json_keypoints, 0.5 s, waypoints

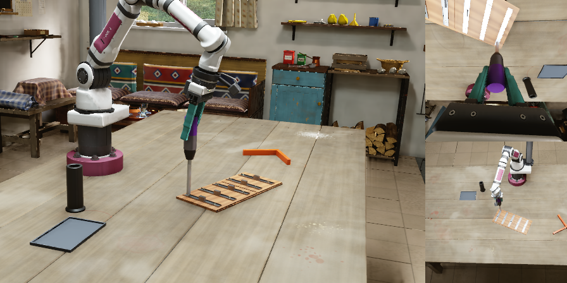R 349 -141 939, -26 3 -96, -11 -99 0, 33. Camera 752 -1339 1242, -26 93 -25, 96 28 4
{"arm": {"points": [380.4, -144.8, 1054.6, 352.1, -114.4, 938.9, 345.9, -167.5, 938.8]}}

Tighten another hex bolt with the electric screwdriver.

{"arm": {"points": [380.6, -145.1, 1046.5, 351.6, -119.4, 930.8, 346.6, -162.9, 930.7]}}
